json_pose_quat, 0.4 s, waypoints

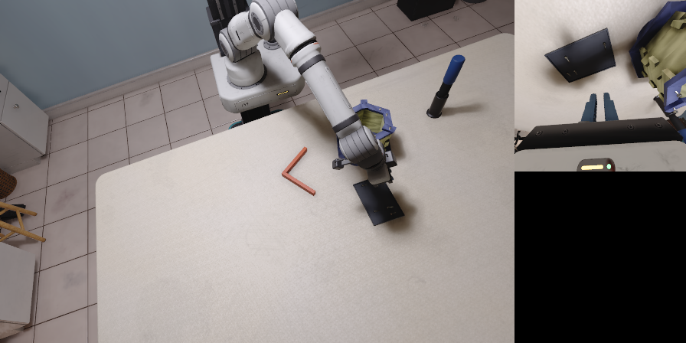R 682 287 118, 1 47 -88, -97 21 10, 12. Base. Camera 1062 -42 937, -53 -2 -85, 23 96 -17
{"arm": {"position": [0.682, 0.287, 0.118], "rotation": [0.153, -0.601, 0.762, 0.189], "gripper": 0.012}, "base": [0.000, 0.000, 0.000]}

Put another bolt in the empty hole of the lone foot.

{"arm": {"position": [0.728, 0.262, 0.042], "rotation": [0.336, -0.604, 0.650, 0.317]}}
